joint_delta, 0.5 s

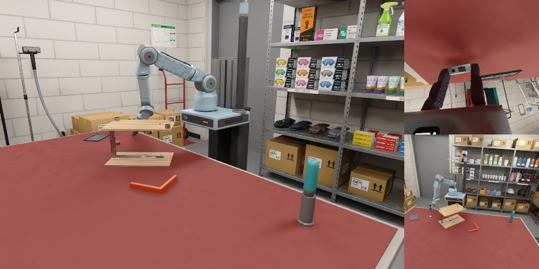R joints 11 61 -17 127 20 -37 41, 450 -246 24, 28 -44 -85, 84 54 0, 37. Torso joints 588. Base. Camera 1219 1222 450, -66 -71 -26, -73 68 1

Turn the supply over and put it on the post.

R593455563447357721437494 B500500500
